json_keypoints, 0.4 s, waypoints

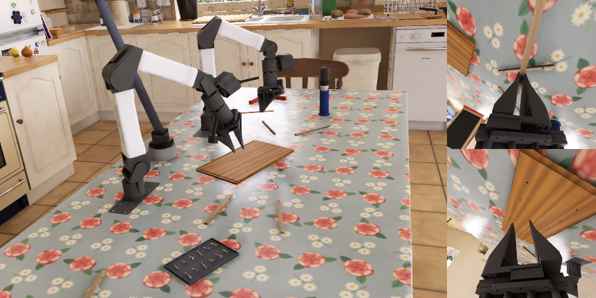R 314 -69 844, 32 33 -89, -91 -14 -38, 30. L 274 356 834, 12 -30 -95, -6 95 -30, 8. Camera 767 -1321 1389, -34 86 -38, 94 34 -7
{"right": {"points": [275.8, -108.9, 950.5, 336.9, -65.9, 853.3, 291.4, -72.8, 834.4]}, "left": {"points": [259.6, 391.1, 947.8, 272.7, 369.1, 829.7, 274.3, 342.1, 838.4]}}

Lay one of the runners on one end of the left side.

{"right": {"points": [262.8, -82.2, 947.9, 325.8, -18.4, 864.4, 292.2, -41.6, 836.0]}, "left": {"points": [351.2, 306.1, 946.1, 356.2, 257.0, 836.0, 351.1, 235.0, 848.6]}}
